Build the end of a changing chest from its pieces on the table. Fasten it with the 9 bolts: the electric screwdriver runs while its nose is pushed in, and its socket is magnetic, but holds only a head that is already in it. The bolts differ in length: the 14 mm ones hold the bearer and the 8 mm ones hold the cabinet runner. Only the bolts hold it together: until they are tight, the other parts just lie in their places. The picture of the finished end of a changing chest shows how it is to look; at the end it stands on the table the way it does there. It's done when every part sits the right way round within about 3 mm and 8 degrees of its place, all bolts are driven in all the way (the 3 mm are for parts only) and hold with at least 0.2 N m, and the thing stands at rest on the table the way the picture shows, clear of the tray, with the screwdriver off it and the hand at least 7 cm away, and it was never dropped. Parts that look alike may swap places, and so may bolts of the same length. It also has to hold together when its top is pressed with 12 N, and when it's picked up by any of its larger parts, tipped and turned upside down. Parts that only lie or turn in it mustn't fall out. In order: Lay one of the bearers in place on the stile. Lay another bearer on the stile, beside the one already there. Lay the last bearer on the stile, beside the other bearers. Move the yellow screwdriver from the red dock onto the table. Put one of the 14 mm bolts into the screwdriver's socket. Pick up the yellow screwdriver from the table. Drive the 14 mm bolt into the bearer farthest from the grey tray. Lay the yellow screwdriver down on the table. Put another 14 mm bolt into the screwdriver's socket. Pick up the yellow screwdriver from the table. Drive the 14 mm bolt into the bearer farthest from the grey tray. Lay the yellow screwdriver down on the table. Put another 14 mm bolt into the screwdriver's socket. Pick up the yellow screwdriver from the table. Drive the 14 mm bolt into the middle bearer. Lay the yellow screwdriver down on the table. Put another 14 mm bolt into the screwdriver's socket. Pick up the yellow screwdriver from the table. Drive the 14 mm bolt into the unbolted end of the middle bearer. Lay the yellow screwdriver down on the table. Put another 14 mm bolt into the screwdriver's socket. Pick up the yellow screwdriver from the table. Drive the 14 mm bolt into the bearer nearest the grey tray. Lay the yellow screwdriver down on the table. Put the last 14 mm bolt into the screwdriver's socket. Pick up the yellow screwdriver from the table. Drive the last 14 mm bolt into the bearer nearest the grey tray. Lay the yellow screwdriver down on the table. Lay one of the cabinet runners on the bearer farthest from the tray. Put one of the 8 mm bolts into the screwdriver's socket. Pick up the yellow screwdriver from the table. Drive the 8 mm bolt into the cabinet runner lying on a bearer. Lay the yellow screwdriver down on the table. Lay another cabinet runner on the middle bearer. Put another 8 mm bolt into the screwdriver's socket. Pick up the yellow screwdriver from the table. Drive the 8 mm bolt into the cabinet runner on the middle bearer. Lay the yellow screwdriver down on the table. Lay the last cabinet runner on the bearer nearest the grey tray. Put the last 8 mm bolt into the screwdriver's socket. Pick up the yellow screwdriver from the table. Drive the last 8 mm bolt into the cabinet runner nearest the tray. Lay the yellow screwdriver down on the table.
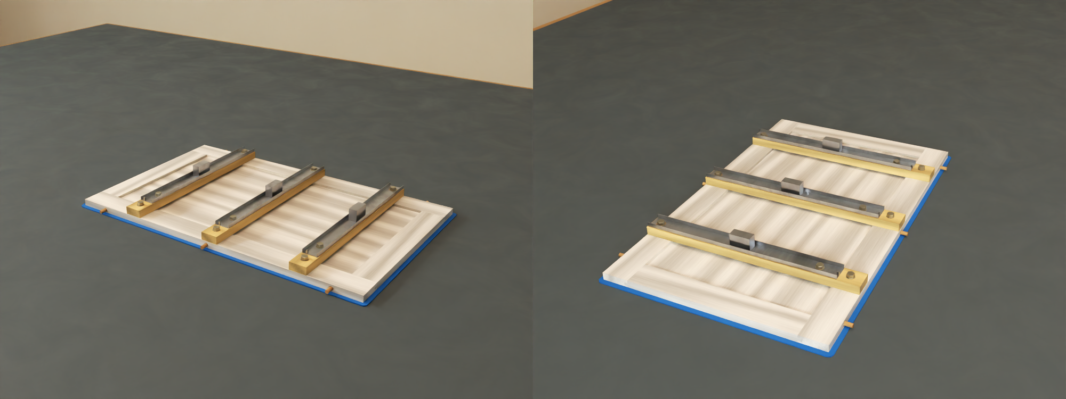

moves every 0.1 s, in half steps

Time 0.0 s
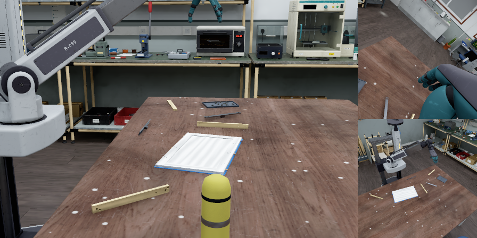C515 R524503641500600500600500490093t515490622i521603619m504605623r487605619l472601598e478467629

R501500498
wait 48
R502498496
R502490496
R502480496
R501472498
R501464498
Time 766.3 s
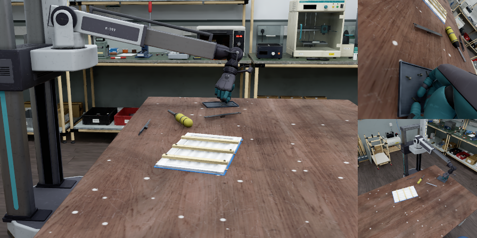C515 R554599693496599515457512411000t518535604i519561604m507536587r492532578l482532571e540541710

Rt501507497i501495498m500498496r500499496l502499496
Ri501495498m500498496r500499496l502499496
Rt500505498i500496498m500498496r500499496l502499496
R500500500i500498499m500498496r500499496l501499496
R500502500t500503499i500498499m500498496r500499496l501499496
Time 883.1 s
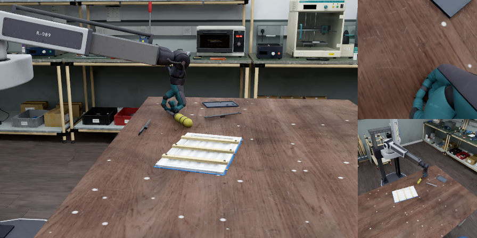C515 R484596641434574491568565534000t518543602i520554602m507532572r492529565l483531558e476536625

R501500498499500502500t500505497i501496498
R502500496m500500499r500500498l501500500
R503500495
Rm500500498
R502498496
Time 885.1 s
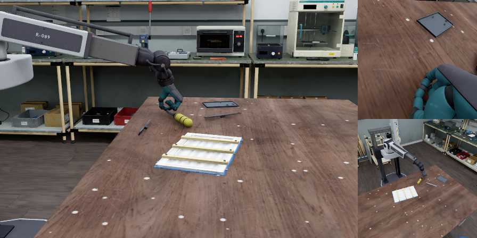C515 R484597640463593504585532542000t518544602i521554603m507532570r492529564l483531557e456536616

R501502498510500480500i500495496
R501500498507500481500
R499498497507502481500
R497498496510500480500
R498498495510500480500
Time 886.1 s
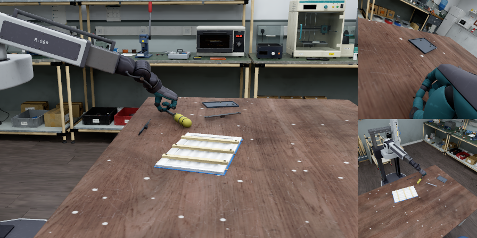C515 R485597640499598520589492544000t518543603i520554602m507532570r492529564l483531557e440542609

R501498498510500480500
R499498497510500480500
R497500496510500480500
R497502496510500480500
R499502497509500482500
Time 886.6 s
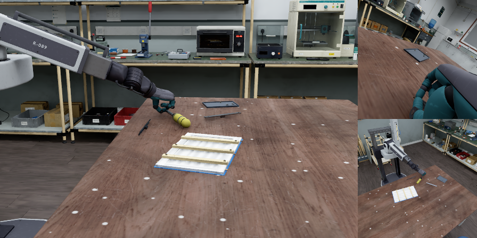C515 R485597640517594528586472542000t518543603i520554602m507532570r492529564l483531557e433548606

R501502498509500482500
R503500499510500480500
R503500499510500480500i501496498
R501500498508500479500
R499500497507500481500
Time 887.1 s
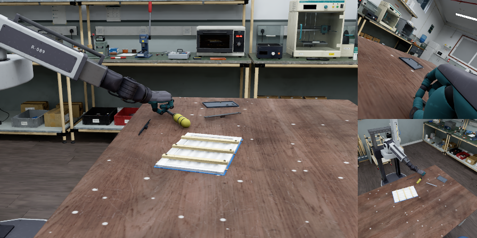C515 R486597641533588535580454539000t518543603i521554602m507532570r492529564l483531557e428555604

R500498496506500488500
R500500496
R502500496
hold
hold
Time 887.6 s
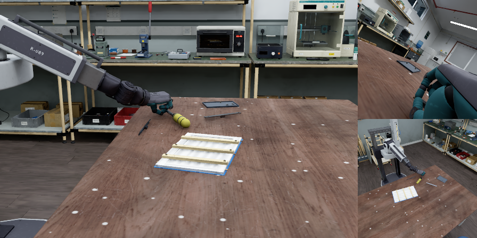C515 R486597641538585537577449538000t518543603i521554603m507532570r492529564l483531557e426557603

hold
hold
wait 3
R501500503t500504497i499497498
R499500506t500503498i499498499m500500501l500500501
R495498509t501502498i499499499m500500502r500501499l500500502
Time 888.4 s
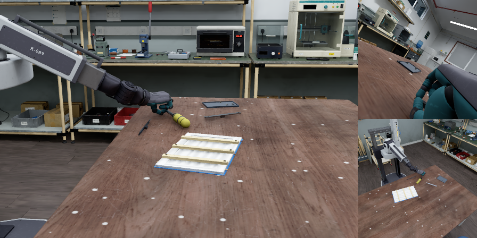C515 R486597641538585537577449538000t517543603i520554603m507532570r492529564l483531557e426557603

R495500509m500501504r500501501l500500503
R495500509t501502499i500499500m500501505r500501502l501500504
R497500510m500501505r500500503l501500504
R497500510t500501499m500501504r499500503l501500504
R495500509t499499500i500499499m500501503l500501504
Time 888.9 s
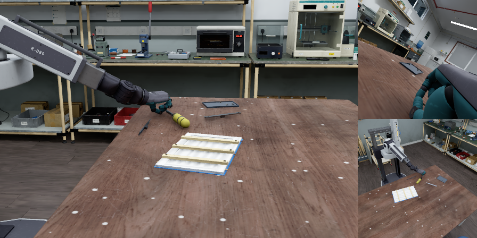C515 R484597645538585537577449538000t518544602i520554603m507533577r492530569l483530561e425557606

Rm500500503r499500502
R500498500m500500502r500500501l500501503
Rm500500502
Rl501500502
hold
Rr499500500
Rr499500500
R500496500t500499500i500501500m500501502r500500501l501500502
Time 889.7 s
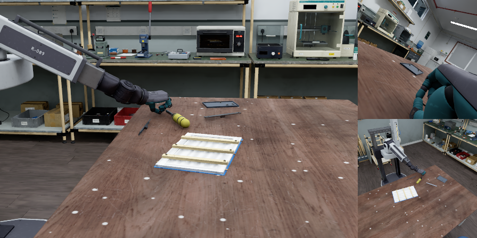C515 R484597645538585537577449538000t518543602i520553602m507534579r491530572l482531564e425557606

R500488500t500495501i499505501m499501503r500501503l500501502
R499478502t500492502i499508502m499501505r500501503l500502504
R501470503i499505502m499501505r500501503l500502504
R502472501497500501500t500497501m500501503r500501503l500501502
R502480496495502504500t500496500i499503501m500501502l500500502
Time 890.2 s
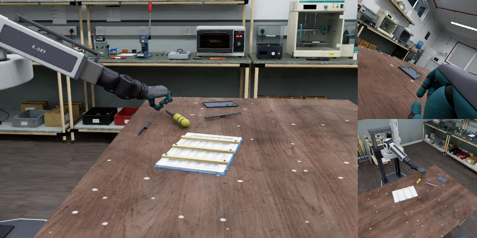C515 R484592646538585537577449538000t517536604i519560604m506535585r491531576l482532568e424552607

R503488495495502506500t500494500i499506501m500501502
R505494494495500504500t500491501i499509501m500501501l500500502
R506496492495500504500t499490501i499511501
R505496491495502506500t499490502i499510500
R505496491495502506500t499493501
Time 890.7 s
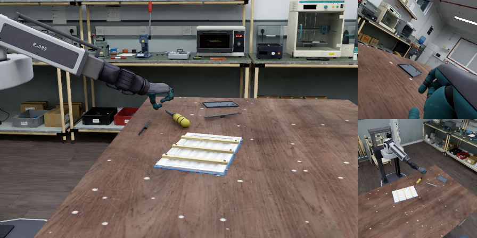C515 R484589644534588532580454540013t517526605i517570606m506536587r491532578l482532570e426547607

R505496491495502506500
R506496492495502506500t500499499
R505496494495502506500
R504496493495500506500
R505494491495500506500
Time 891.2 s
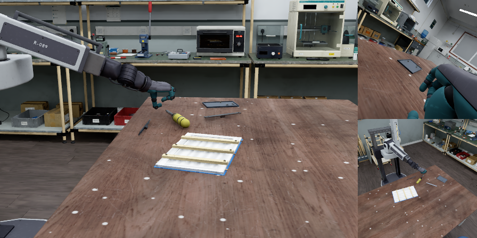C515 R485588642529592527583462541020t517521605i517575605m506536587r491532578l482532570e428544608

R507494490495502506500
R506496492495502506500
R505496491494502508500
R507494490494502508500
R508492488491502509500
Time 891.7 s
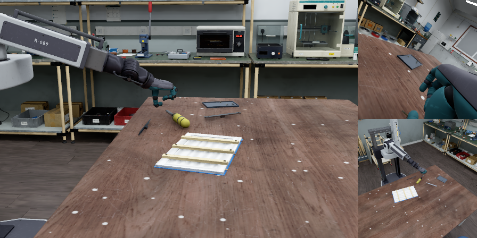C515 R486587640523595521586469542020t517521605i517575605m506536587r491532578l482532570e430540608

R508492488490502511500
R509492487489502512500
R510492485489502512500
R511492483488504514500
R511488483487504516500
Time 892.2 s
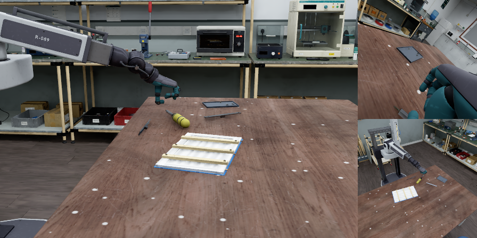C515 R488585637513598511589483542020t517521605i517575605m506536587r491532578l482532570e436534609

R511488483486504515500
R511490483486504515500
R510492485489502512500
R508494488493502510500
hold
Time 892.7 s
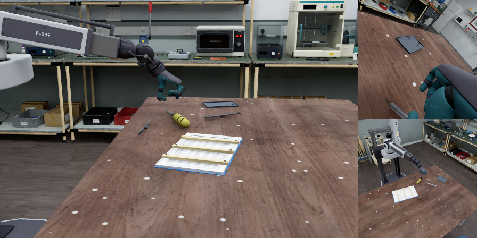C515 R490583633501600501592499540020t517521605i517575605m506536587r491532578l482532570e442528611

hold
R501498498
hold
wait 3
Rt500499501i499502502m500501501
Rt501494508i499509510m499505510r499501506l500500502
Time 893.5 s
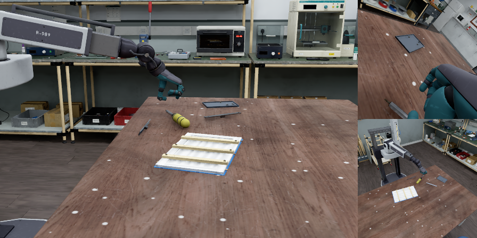C515 R490583633500600500592499540020t517521605i517576606m506536587r491532578l482532570e443527611

Rt501485514i500518514m498522528r498511526l498506516
Rt498476515i502524511m498550535r496541542l494527532
Rt497477509i504519504m499561525r498565535l491556530
R501500498499500502500t498483503i505510500r499557518l490560514
Ri503504499m500525500r498537501l494544498
